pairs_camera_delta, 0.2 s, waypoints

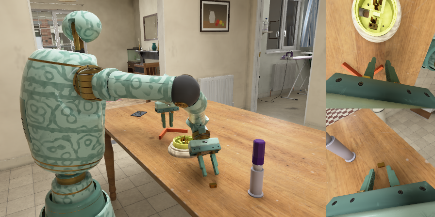R 169 228 848, 15 86 -49, -98 9 -16, 34. L 22 82 1184, 4 96 26, -94 12 -32, 27. Base. Camera 486, -4 -96 -26

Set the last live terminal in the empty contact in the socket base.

R: position x=+1 y=+19 z=-11 rotation rx=+0.1 ry=+0.0 rz=+0.1 grip=+1 | L: position x=+0 y=+1 z=+0 | base forward=+0 left=+0 turn_left=+0.0
